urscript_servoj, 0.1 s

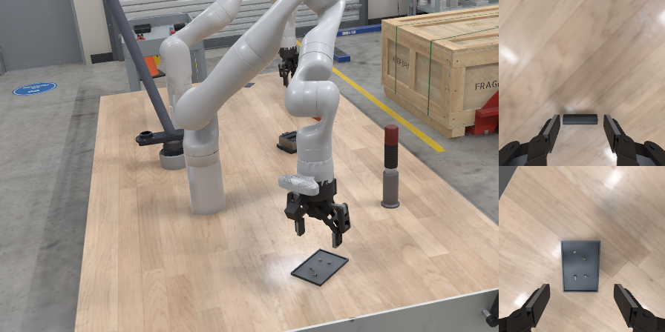R joints -20 49 68 112 -55 59 -28, 259 -694 82, 0 0 -100, -62 78 0, 85. L joints -9 61 49 76 -47 63 -71, 552 648 31, 0 0 -100, 70 72 0, 62. Camera -45 -1741 753, 14 90 -41, 98 -20 -9
servoj([-0.3433, 0.8582, 1.1809, 1.9585, -0.9561, 1.0301, -0.4878]) # right
rq_move(0) # right
servoj([-0.1652, 1.0674, 0.8485, 1.3344, -0.8262, 1.1018, -1.2474]) # left
rq_move(70) # left

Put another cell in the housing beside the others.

servoj([-0.1632, 1.0662, 0.8487, 1.3373, -0.8262, 1.1008, -1.2474]) # left
rq_move(121) # left
